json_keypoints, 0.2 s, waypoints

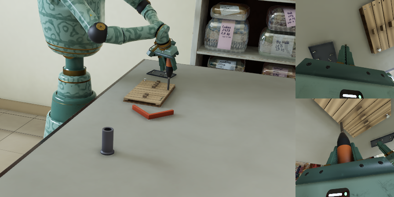R 548 -69 141, 23 40 -89, -87 49 -1, 37. L 461 146 64, 21 -17 -96, -60 -80 1, 2. Base. Camera 902 -1881 643, -23 91 -34, 96 27 6
{"right": {"points": [520.1, -116.8, 247.7, 572.8, -82.8, 141.5, 523.1, -54.6, 141.2]}, "left": {"points": [435.4, 166.3, 179.5, 454.1, 137.8, 64.0, 467.0, 155.0, 63.8]}, "base": [0.0, 0.0, 0.000]}

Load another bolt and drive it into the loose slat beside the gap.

{"right": {"points": [519.8, -117.4, 242.3, 556.4, -74.4, 136.0, 538.9, -64.4, 135.9]}, "left": {"points": [436.5, 128.2, 175.9, 468.8, 91.4, 65.9, 480.7, 107.4, 65.9]}}
